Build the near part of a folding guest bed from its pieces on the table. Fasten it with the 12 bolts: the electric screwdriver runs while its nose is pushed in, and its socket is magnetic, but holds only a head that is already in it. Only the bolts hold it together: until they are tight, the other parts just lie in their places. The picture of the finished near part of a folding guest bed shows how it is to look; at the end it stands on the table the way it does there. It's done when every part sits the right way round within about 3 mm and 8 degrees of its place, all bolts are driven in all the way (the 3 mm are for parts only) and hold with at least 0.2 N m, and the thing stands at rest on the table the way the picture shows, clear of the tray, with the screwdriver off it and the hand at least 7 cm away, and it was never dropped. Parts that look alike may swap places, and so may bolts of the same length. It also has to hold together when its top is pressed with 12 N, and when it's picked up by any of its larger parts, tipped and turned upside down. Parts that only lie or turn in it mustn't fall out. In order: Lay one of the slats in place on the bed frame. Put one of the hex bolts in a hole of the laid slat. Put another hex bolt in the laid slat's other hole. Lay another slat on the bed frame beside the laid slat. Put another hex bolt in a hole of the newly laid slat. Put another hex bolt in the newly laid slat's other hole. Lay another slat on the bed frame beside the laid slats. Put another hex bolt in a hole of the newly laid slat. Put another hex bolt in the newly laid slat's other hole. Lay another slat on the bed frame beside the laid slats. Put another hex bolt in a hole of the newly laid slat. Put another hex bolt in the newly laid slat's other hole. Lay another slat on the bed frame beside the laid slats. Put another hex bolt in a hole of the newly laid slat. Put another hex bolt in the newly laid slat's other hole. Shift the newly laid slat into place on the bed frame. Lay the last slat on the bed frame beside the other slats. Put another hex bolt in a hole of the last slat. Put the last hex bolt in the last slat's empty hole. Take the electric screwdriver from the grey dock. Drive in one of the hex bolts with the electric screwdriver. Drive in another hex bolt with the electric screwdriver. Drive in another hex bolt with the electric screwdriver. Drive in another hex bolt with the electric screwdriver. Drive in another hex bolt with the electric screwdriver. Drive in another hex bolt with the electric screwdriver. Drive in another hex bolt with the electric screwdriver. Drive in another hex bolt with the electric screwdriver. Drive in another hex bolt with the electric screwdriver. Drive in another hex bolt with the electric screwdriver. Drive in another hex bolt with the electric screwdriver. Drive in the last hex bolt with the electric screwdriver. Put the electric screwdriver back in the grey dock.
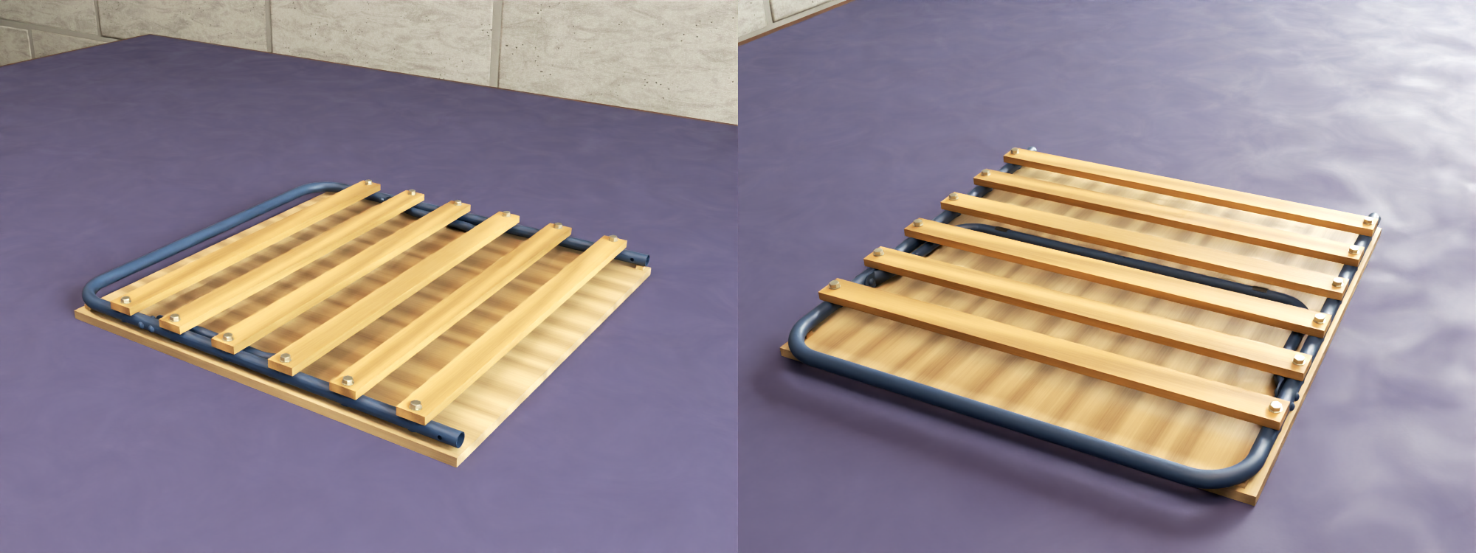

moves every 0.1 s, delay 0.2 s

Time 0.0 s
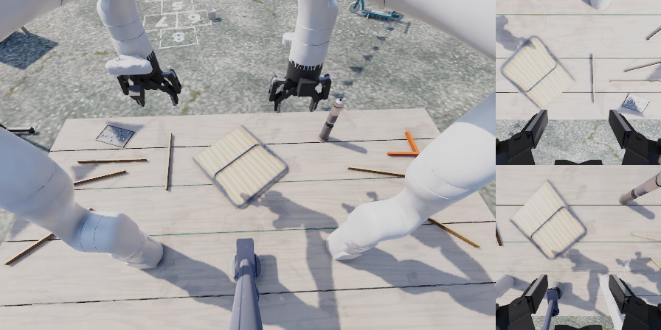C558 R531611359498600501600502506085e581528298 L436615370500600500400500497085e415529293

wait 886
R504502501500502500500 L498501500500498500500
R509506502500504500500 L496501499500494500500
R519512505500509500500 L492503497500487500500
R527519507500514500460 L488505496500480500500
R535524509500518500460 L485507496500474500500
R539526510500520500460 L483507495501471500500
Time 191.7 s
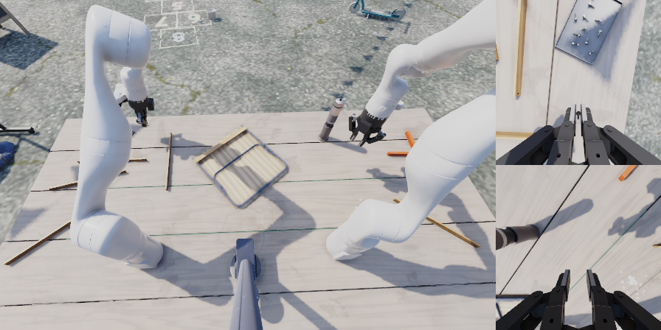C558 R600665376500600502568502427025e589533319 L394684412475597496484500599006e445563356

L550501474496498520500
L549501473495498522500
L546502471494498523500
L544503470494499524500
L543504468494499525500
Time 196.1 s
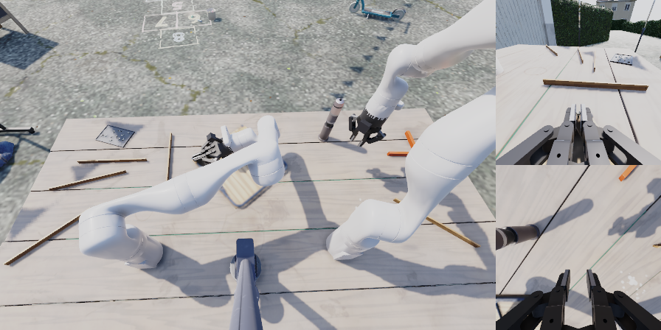C558 R600665376500600502568502427025e589533319 L446696376408532479478501598006e511625327

hold
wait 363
L500500500500500500504
hold
hold
L500495500
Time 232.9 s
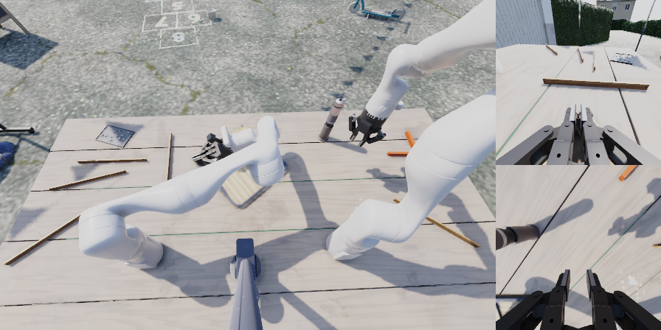C558 R600665376500600502568502427025e589533319 L447696376408532479478501598009e511626327

L499489500
L493483503500502499500
L484482506500503499500
L470482513500505498500
L459484519501508496500
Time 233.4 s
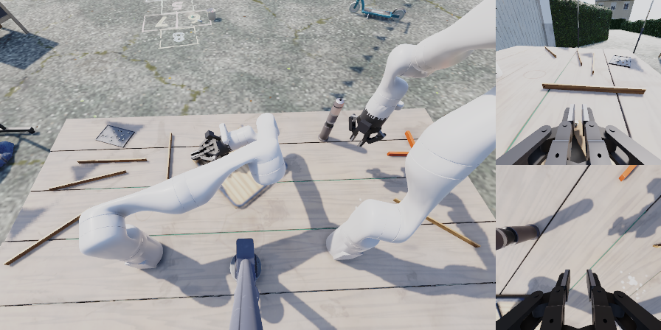C558 R600665376500600502568502427025e589533319 L443690377407533481480501598010e511620325

L453486523501509495500
L452490523501509493500
L451492522501508491500
L452495522501508489500
L453497522501508488500
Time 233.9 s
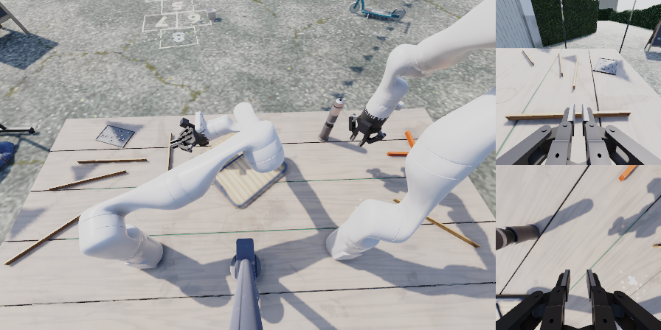C558 R600665376499600502568502427025e589533319 L420684388410543494494502600010e506605328

L451497521501508486500
L450497520501507484500
L451499521501506482500
L452501521500506481500
L453502520500506480500
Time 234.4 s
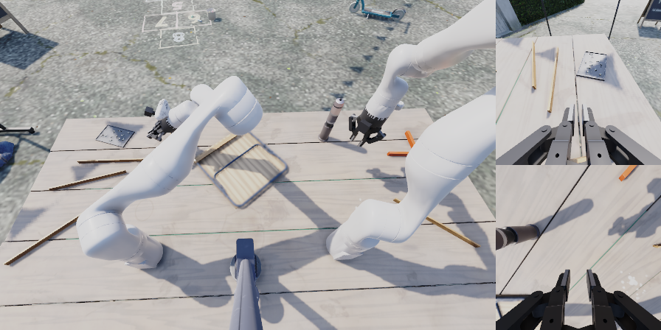C558 R600665376499600502568502427025e589533319 L395683399424565504506502600010e487582341

L458502518501505481500
L462502518501504482500
L466502517501504482500
L467503515501503483500
L470505513502503483500
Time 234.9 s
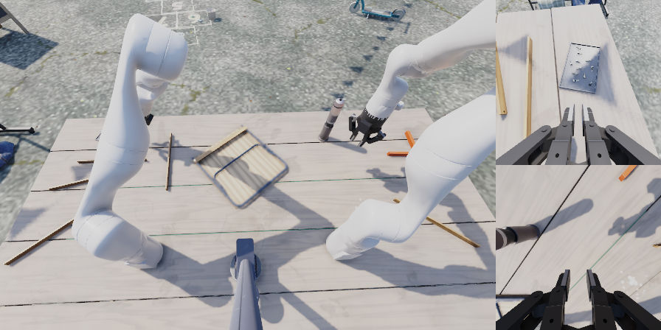C558 R600665376499600502568502427025e589533319 L374685408449585508514499599010e447561353

L471505512501503483500
L469505512501503482500
L471506514501503481500
L471508513500503481500
L472511512499503480500
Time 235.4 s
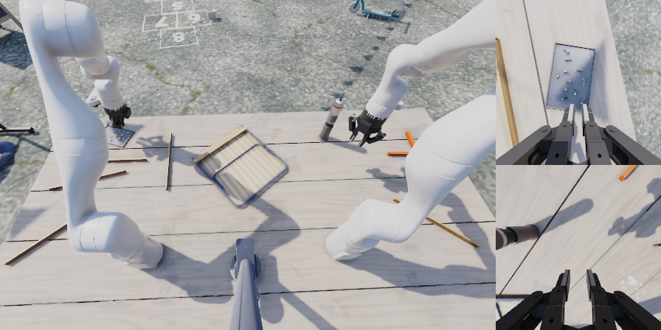C558 R600665376500600502568502427025e589533319 L359687415476597511518493598010e408557355

L476514510500502481500
L481516508500502484500
L490516506500502490500
L495514503500501495500
L498510501501500498500
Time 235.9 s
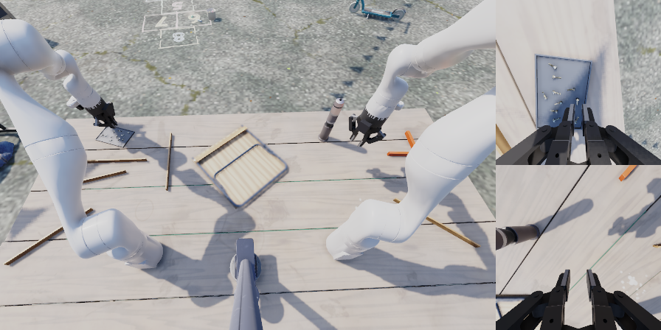C558 R600665376500600502568502427025e589533319 L349693419504599510520489597010e379568357

hold
hold
hold
hold
hold
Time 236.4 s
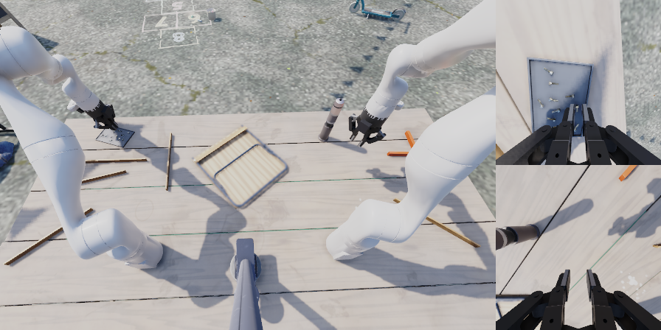C558 R600665376500600502568502427025e589533319 L348696420506599511519488597010e377570357

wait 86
L501504500
L501508501
L501511500500501500500
L500509500
L500507499
L500506499
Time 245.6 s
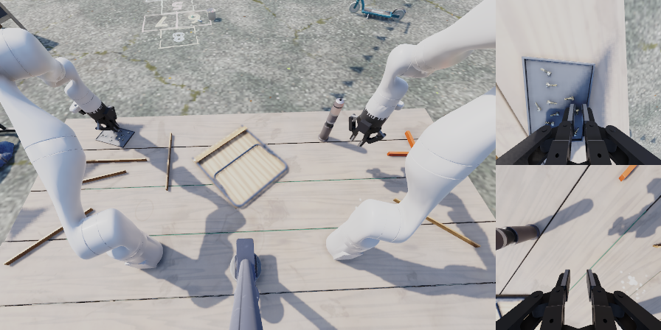C558 R600665376500600502568502427025e589533319 L349699420506599511520488597011e376571358

L500504500
L500502500
L500502500500500500496
hold
hold
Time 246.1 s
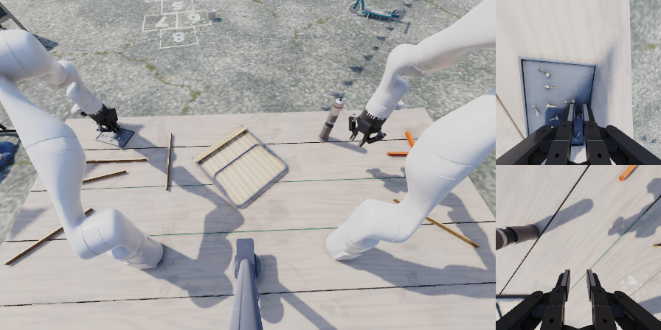C558 R600665376500600502568502427025e589533319 L349701420505599511520488597010e376572359

hold
hold
L501501500500500500497
hold
hold
hold
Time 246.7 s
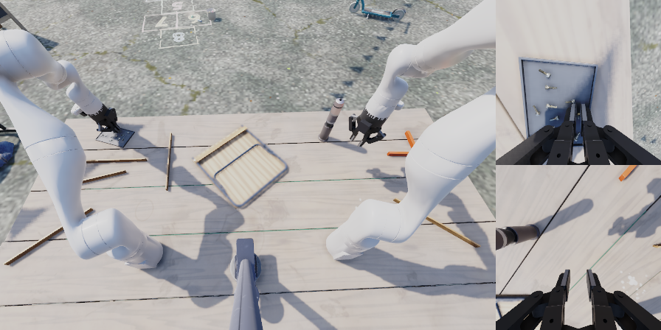C558 R600665376500600502568502427025e589533319 L349701420505599511520488597006e376572359

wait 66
L500495500
L502488500499501500500
L510480504500505503500
L520478508501510507500
L535481512502517511500
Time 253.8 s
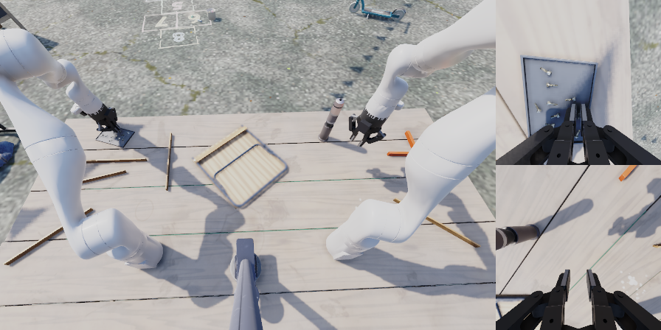C558 R600665376500600502568502427025e589533319 L349698420505599510521489597006e378569358

L542482514503521513500
L549485516505524514500
L550489515506524514500
L552492514507525514500
L553492514508525513500
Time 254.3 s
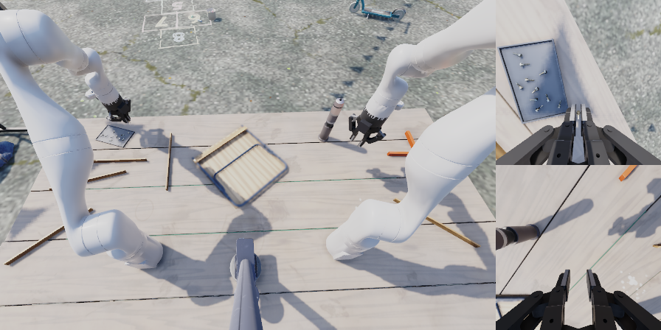C558 R600665376500600502568502427025e589533319 L369689426490598518555491583006e400558355

L553493512509525512500
L553494510510526511500
L552495508511526509500
L550496507511526508500
L549497505511525507500
